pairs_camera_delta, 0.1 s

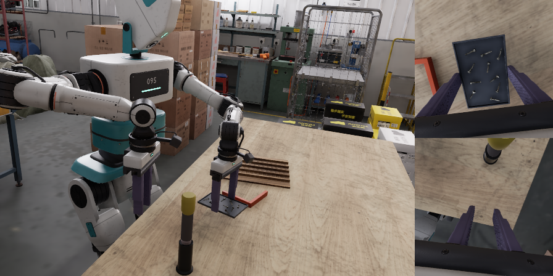R -175 181 924, -8 94 35, -23 32 -92, 38. L 56 219 1181, -6 93 36, -57 26 -78, 96. Base. Camera 678, 7 -94 -35

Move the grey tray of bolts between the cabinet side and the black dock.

R: position x=+0 y=+0 z=+0 | L: position x=-2 y=+14 z=+4 rotation rx=+0.0 ry=-0.2 rz=+0.0 grip=-16 | base forward=+0 left=+0 turn_left=+0.0
